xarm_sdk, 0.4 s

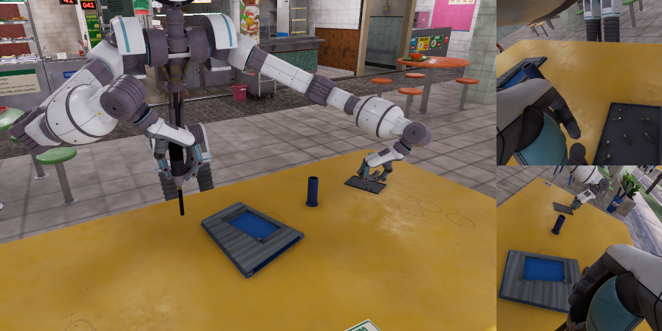R 678 -185 1054, -4 -4 -100, 17 98 -4, 24, tips 21 31 153, 34 74 155, 8 77 154. L 635 593 814, -13 4 -99, 42 91 -2, 0, tips 24 -43 133, 27 -73 135, 9 -54 93. Base. Camera 1529 -368 1458, -83 38 -42, 43 90 -3
right.set_servo_cartesian([677.7, -184.7, 1054.1, -177.5, -1.9, 169.9])
right.set_gripper_position(174)
right.move_thumb(20.9, 30.8, 152.6)
right.move_index(34.3, 73.9, 154.8)
right.move_middle(7.9, 77.1, 153.9)
left.set_servo_cartesian([635.0, 593.1, 814.2, -178.8, -7.5, 155.1])
left.set_gripper_position(0)
left.move_thumb(24.2, -43.3, 133.4)
left.move_index(26.8, -73.1, 135.1)
left.move_middle(8.6, -54.0, 93.1)
base.move(0.0, 0.0, 0.0)

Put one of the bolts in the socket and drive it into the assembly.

right.set_servo_cartesian([677.2, -184.9, 1055.6, -177.4, -1.9, 169.9])
right.set_gripper_position(66)
right.move_thumb(23.5, 62.9, 142.6)
right.move_index(30.8, 56.4, 148.0)
right.move_middle(7.7, 61.7, 147.0)
left.set_servo_cartesian([606.1, 593.9, 818.4, -179.5, -7.3, 162.3])
left.move_thumb(24.2, -43.4, 133.0)
left.move_index(26.3, -73.1, 135.1)
left.move_middle(8.6, -54.1, 93.2)
base.move(0.1, -0.1, 0.0)
